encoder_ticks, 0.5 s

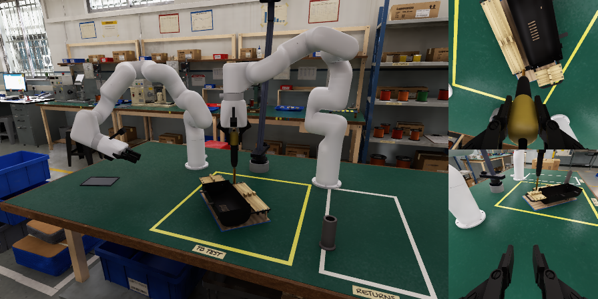R joints -31 31 -16 105 29 108 -166, 367 -482 135, -28 86 -42, 95 31 0, 30. L joints 24 -9 29 123 4 66 -108, 305 -22 246, 0 1 -100, 35 -94 -1, 34. Camera 1280 342 530, -88 -37 -30, -38 92 -2
1691,2400,1867,3248,2383,3277,158,30,2323,1942,2384,3443,2099,2798,816,34

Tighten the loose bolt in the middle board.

1691,2400,1867,3248,2383,3277,159,30,2324,1943,2384,3454,2098,2786,817,0
